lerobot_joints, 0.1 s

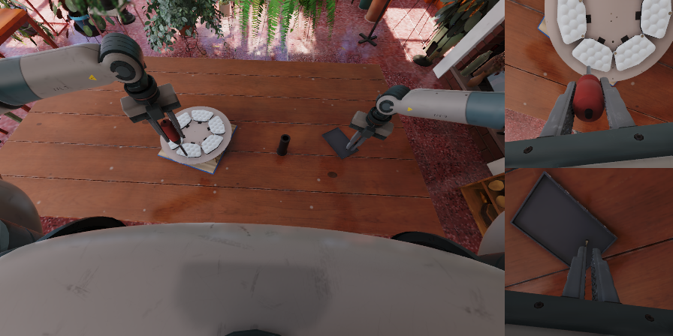R joints 82 57 -114 97 -99 61 70, 559 -406 40, -1 0 -100, -45 -89 0, 9. L joints 77 59 -82 130 -97 92 -80, 462 282 213, 0 0 -100, 49 -87 0, 36. Torso joints 762. Base. Camera 117 3 706, 43 2 -90, 5 -100 0
{"right_j1.pos": 82.3, "right_j2.pos": 57.2, "right_j3.pos": -113.9, "right_j4.pos": 97.4, "right_j5.pos": -98.9, "right_j6.pos": 60.6, "right_j7.pos": 70.1, "right_grip.pos": 7, "left_j1.pos": 77.3, "left_j2.pos": 58.6, "left_j3.pos": -82.3, "left_j4.pos": 129.8, "left_j5.pos": -97.4, "left_j6.pos": 91.9, "left_j7.pos": -79.9, "left_grip.pos": 28, "t1.pos": 762.4, "forward.pos": 0.0, "left.pos": 0.0, "turn_left.pos": 0.0}

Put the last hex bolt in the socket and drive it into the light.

{"right_j1.pos": 81.7, "right_j2.pos": 56.5, "right_j3.pos": -113.9, "right_j4.pos": 97.1, "right_j5.pos": -99.3, "right_j6.pos": 60.2, "right_j7.pos": 70.7, "right_grip.pos": 7, "left_j1.pos": 77.4, "left_j2.pos": 58.6, "left_j3.pos": -82.3, "left_j4.pos": 129.9, "left_j5.pos": -97.3, "left_j6.pos": 92.0, "left_j7.pos": -79.8, "left_grip.pos": 0, "t1.pos": 762.5, "forward.pos": 0.0, "left.pos": 0.2, "turn_left.pos": 0.0}
